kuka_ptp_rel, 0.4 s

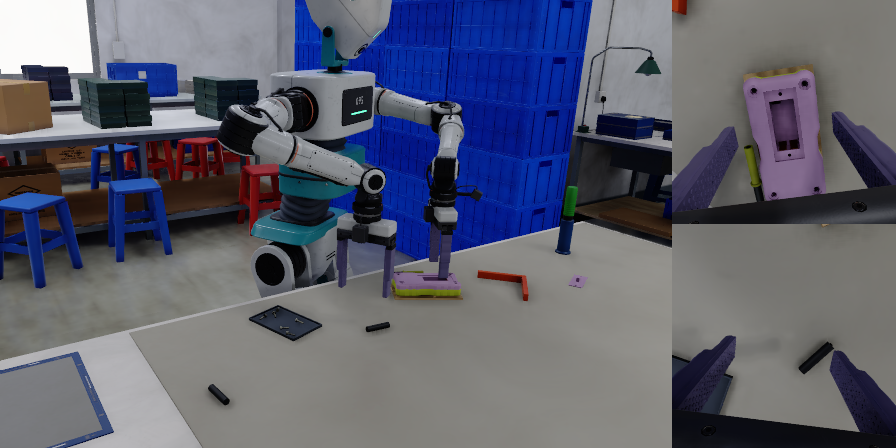R joints 97 77 -122 125 -104 68 -40, 329 -341 847, 0 0 -100, 100 -1 0, 102. L joints 84 -9 -107 68 -90 73 -73, 438 -100 839, 2 1 -100, 49 -87 0, 102. Torso joints 397. Base. Camera 813 -1496 1401, -42 86 -31, 90 44 3

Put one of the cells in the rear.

R: PTP_REL {A1 -0.11, A2 -0.54, A3 0.00, A4 -0.09, A5 -0.37, A6 0.25, A7 1.08}
L: PTP_REL {A1 0.08, A2 0.50, A3 -0.04, A4 0.56, A5 -0.05, A6 -0.09, A7 0.05}
